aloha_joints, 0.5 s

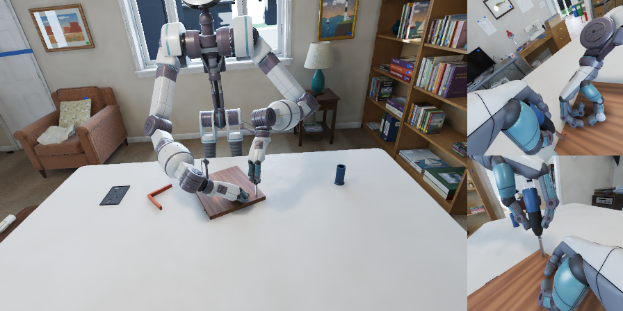R joints 47 12 -51 61 89 -66 -26, 612 129 21, -56 33 -76, 50 86 0, 0, tips 24 44 133, 27 73 135, 9 55 93. L joints 26 40 -30 113 28 -71 29, 624 210 133, 1 -2 -100, -98 18 -1, 21, tips 21 -37 152, 33 -80 154, 8 -77 154. Torso joints 564. Base. Camera 1546 199 760, -87 -7 -49, -4 100 -9
[0.456, 0.693, -0.520, 1.965, 0.482, -1.239, 0.505, 0.18, 0.021, -0.037, 0.152, 0.033, -0.080, 0.154, 0.008, -0.077, 0.154, 0.821, 0.209, -0.898, 1.066, 1.554, -1.150, -0.456, 0.00, 0.024, 0.044, 0.133, 0.027, 0.073, 0.135, 0.009, 0.055, 0.093, 0.564, 0.000, 0.000, 0.000]

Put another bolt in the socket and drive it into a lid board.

[0.472, 0.698, -0.514, 1.987, 0.498, -1.275, 0.508, 0.05, 0.023, -0.067, 0.141, 0.031, -0.059, 0.147, 0.008, -0.066, 0.150, 0.820, 0.209, -0.898, 1.063, 1.554, -1.149, -0.459, 0.00, 0.024, 0.044, 0.133, 0.026, 0.073, 0.135, 0.008, 0.054, 0.092, 0.564, 0.000, 0.000, 0.000]
